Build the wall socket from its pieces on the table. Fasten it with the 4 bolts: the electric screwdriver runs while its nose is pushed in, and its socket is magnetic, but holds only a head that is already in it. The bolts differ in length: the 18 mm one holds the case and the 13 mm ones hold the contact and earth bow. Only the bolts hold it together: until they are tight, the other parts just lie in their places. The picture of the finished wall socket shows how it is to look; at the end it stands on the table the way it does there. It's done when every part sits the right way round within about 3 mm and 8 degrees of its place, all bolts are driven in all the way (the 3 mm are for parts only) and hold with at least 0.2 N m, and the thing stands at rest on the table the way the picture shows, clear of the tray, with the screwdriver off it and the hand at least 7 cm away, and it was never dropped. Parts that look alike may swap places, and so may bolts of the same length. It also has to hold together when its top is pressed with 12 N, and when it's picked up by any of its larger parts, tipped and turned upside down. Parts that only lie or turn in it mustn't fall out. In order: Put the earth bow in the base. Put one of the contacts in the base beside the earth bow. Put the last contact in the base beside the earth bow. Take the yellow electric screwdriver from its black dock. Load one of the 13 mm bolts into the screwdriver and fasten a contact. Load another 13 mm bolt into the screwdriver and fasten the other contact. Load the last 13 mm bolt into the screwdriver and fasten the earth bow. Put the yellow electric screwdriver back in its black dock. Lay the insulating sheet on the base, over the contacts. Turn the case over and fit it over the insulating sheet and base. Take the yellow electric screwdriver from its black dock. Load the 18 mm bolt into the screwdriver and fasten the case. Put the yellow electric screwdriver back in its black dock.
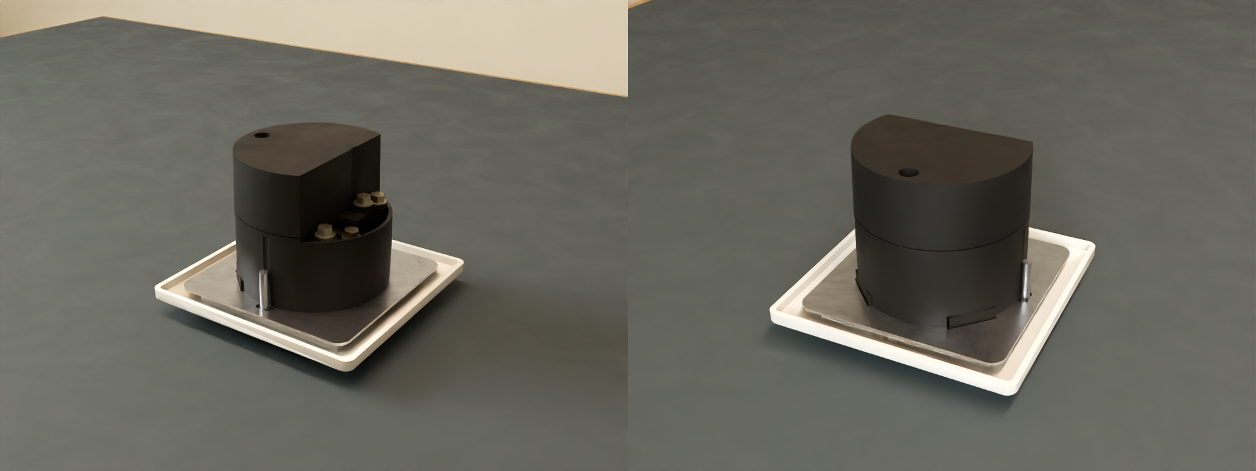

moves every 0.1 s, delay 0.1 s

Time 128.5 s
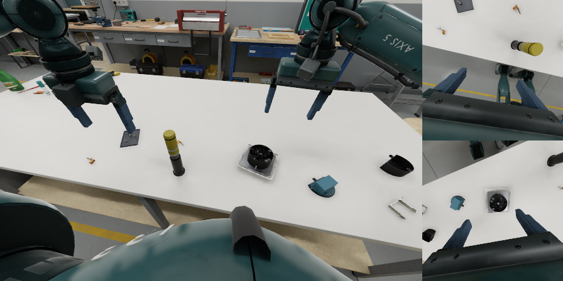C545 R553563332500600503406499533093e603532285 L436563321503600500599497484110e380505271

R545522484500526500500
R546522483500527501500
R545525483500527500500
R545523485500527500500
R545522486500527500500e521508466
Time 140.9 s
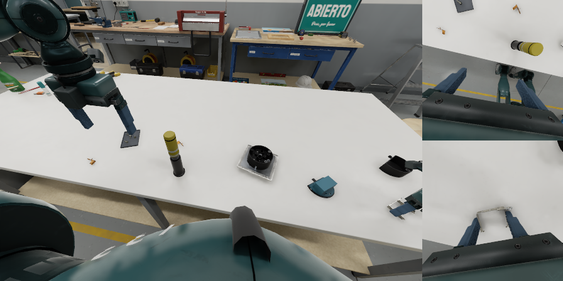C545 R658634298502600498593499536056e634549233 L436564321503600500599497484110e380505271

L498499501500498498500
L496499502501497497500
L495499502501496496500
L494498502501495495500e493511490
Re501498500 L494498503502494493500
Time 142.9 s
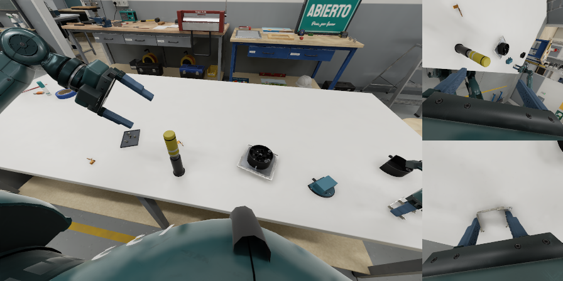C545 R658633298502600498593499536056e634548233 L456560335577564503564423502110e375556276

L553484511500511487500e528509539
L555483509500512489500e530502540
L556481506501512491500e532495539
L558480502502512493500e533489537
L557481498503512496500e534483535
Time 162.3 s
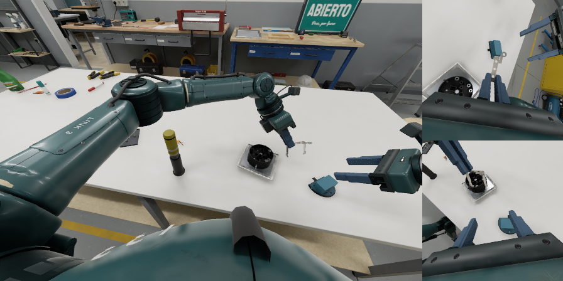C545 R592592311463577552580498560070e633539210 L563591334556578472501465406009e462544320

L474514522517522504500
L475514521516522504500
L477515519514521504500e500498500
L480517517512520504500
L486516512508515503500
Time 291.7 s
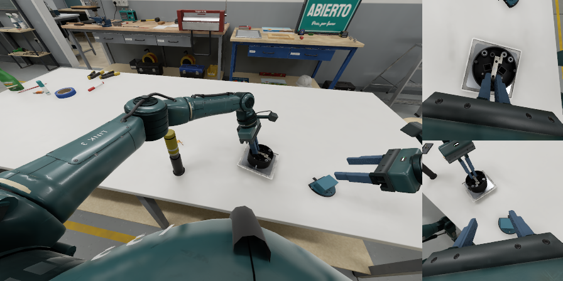C545 R592591312463577552580498560070e633539210 L546618349535591477453495412014e464553319

hold
L500499500
hold
hold
L499499500
L498497501
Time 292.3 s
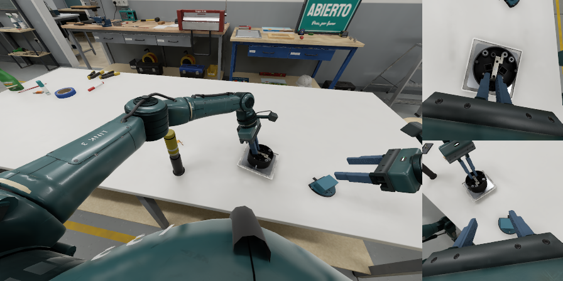C545 R592591312463577552580498560070e633539210 L546618349535591477453496412014e464553318

L496491502
L494485503
L489481505500499500500e487486505
L483480507500498501508
L474485509499494503500
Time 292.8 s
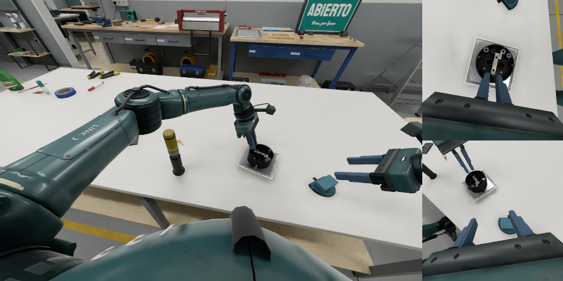C545 R592591311463577552580498560070e633539210 L542610351535591478454496411014e460549320

L465492509498491505500
L457500511498487507500
L452504513498485508500e468491502
Re500499501 L450507515498484509500
L451509514498484509500
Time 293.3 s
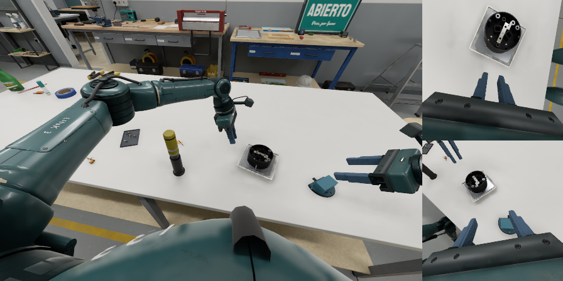C545 R592592312463577552580498560070e633540210 L520610357529594482476489404022e445546322

L452510515498483508500e474496498
Re500500500 L452506517499483508500
L451506516499483508500e477495497
L450507515499483508500
L450503516500483507500
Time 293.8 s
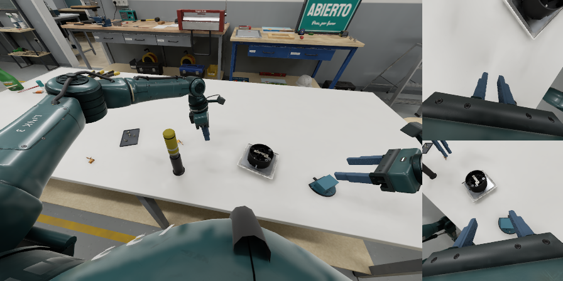C545 R592591311463577552580498560070e633539210 L494613365519597487509485401022e430542321

L449506514500483507500e478495494
Re500499501 L450506513501483507500
L452507512502483507500
L459511510502483507500
L467513508502483507500e493499497
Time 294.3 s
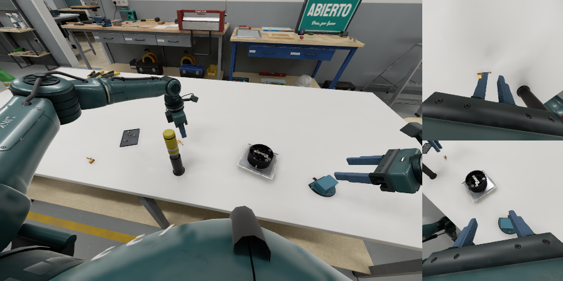C545 R592591311463577552580498560070e633539210 L467617373510599494541490410022e418541317

Re500500500 L479518505501485506500
L489519504502488504500e503505501
Re500505499 L496517501501492503500
L499506502501496502500e504499502
Re500504500 L499505499500498501500
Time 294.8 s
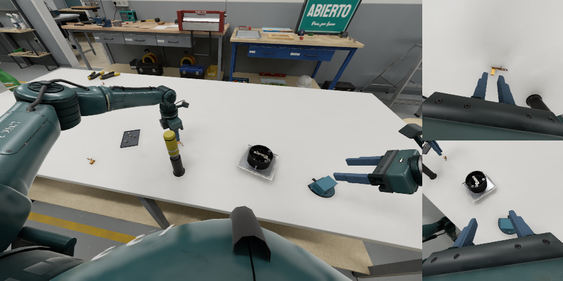C545 R592592312463577552580498560070e633538210 L458625375503600497561496421022e417543317

Le500498500
L501500500
hold
hold
hold
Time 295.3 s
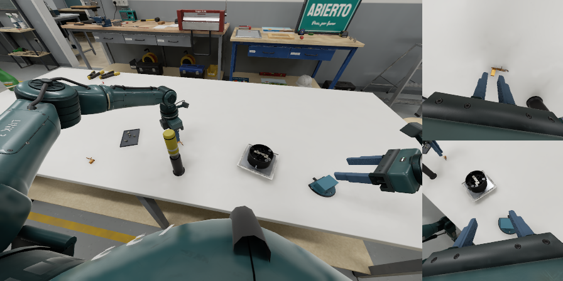C545 R592592311463577552580498560070e633539210 L458626375502600498562497422022e417543317

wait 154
L500501500
L500502501
L500505501
L500509500
L500512500
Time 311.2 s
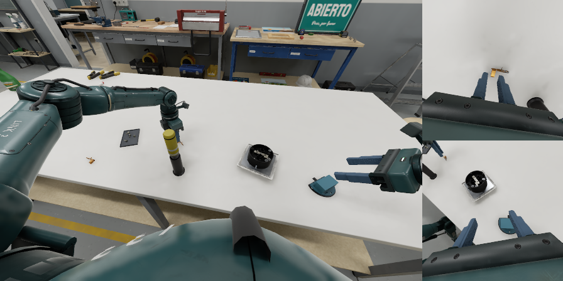C545 R592592311463577552580498560070e633539210 L459627375502600498562497421022e418544317

L499512500
L499510499
L499507499
L500504500
hold
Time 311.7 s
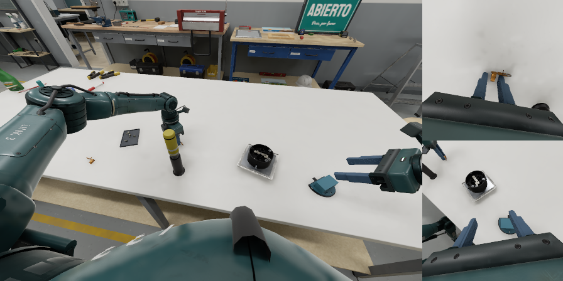C545 R592592312463577552580498560070e633539210 L458632375502600498562497421022e419547317

hold
L500501500500500500485
hold
hold
hold
hold
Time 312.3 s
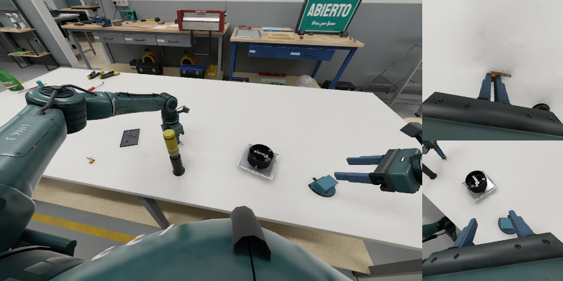C545 R592592312463577552580498560070e633539210 L458632375502600498562497422008e419547317

hold
L500501499500500500497
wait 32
L500501500
hold
hold
hold
hold
hold
hold
hold
hold
hold
hold
hold
hold
hold
hold
hold
hold
hold
hold
L500500500
L501499500
L501493500
L503484500
L503475499502500502500
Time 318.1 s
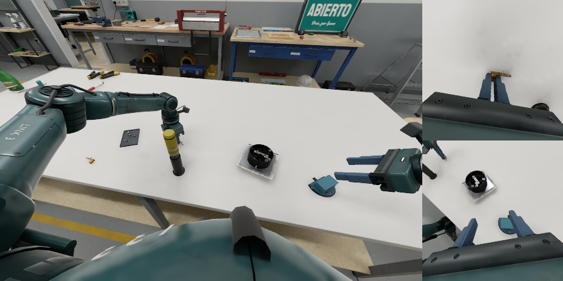C545 R592592311463577552580498560070e633539210 L459631375502600498562497421008e418547317

L504468497504500505500e495477499
R499500500499500500500 L507463494507500508500
R497500501498501501500 L510459491510500511500
R492500504495502503460 L512458489513500512500e502467498
R483499508491504506460 L514457490516500512500
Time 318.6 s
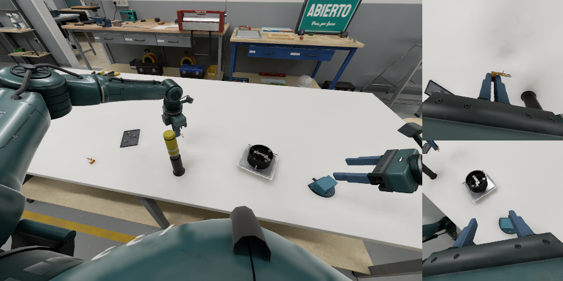C545 R591592312463578551581499559070e634539211 L462614372491599508561512422008e416535317

R473499512486507508460 L517457492519499511500
R465500516481509510460 L522460492521499509500
R460500518478510511462 L527465490522500506500
R459500518477511510500 L532472488523501502500e521480500
R459499518477511509500 L535480486524501498500
